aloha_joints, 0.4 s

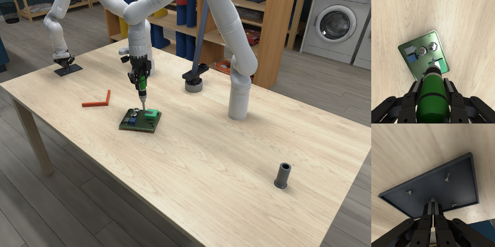R joints -47 46 -6 100 44 38 65, 347 -751 31, -20 -31 -93, 85 -53 0, 2. L joints 31 28 -22 94 12 59 24, 378 3 194, 0 -1 -100, -99 -16 0, 39. Camera 1103 897 831, -60 -52 -61, -66 75 0
[0.534, 0.488, -0.386, 1.647, 0.204, 1.037, 0.427, 0.46, -0.821, 0.804, -0.104, 1.753, 0.776, 0.665, 1.130, 0.02]

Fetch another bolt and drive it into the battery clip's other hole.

[0.537, 0.493, -0.384, 1.649, 0.207, 1.034, 0.423, 0.35, -0.823, 0.782, -0.114, 1.757, 0.765, 0.684, 1.141, 0.00]
